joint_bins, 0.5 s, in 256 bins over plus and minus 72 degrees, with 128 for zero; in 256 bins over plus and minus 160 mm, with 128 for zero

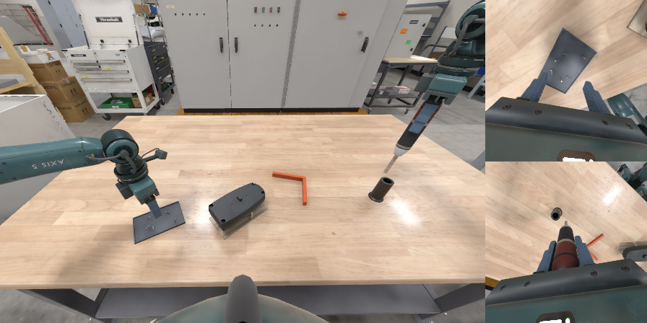R joints 119 52 -108 61 -78 102 -38, 527 -445 1062, 0 0 -100, -72 70 -1, 34. L joints 93 57 -104 107 -91 79 6, 439 268 847, 0 0 -100, -69 -72 0, 70. Torso joints 335. Base. Head 0 39. Camera 115 0 1274, 78 0 -63, 0 -100 0

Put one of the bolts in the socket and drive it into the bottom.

131 130 136 166 134 128 125 0 127 128 131 134 127 131 209 22 129 128 128 128 128 128
